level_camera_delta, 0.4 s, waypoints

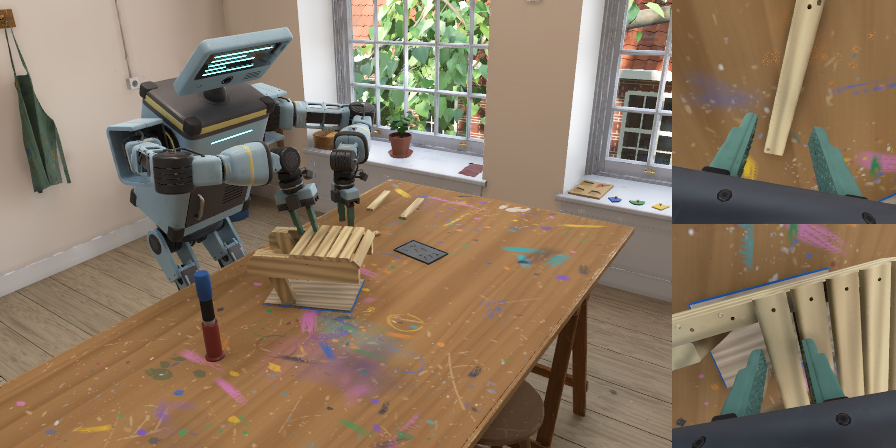R -118 685 1534, 24 97 -6, 94 -25 -24, 35. L -9 785 1808, 0 100 0, 47 0 -89, 49. Base. Camera 868, -2 40 92, 100 6 0

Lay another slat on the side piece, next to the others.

R499498500501500501500 L501501500500498500500 B501501500
